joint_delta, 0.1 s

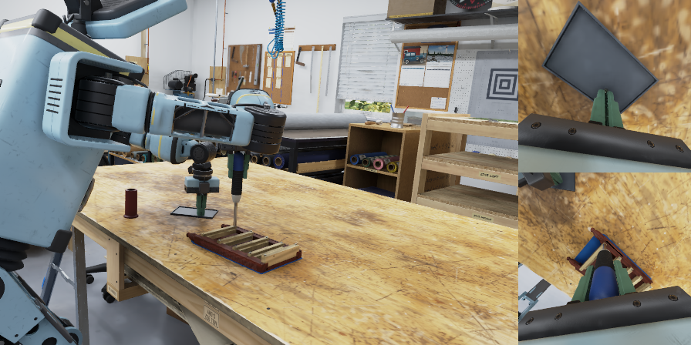R joints 107 33 -78 99 -96 98 4, 511 -145 192, 0 0 -100, 87 -49 0, 32. L joints 91 17 -84 77 68 -84 -53, 536 70 15, 0 1 -100, 92 -39 0, 2. Torso joints 422. Base. Camera -310 -1119 447, 67 72 -19, 74 -67 6

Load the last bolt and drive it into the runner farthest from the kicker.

R499501500501500500499468 L507509504524498496502501 B500500500
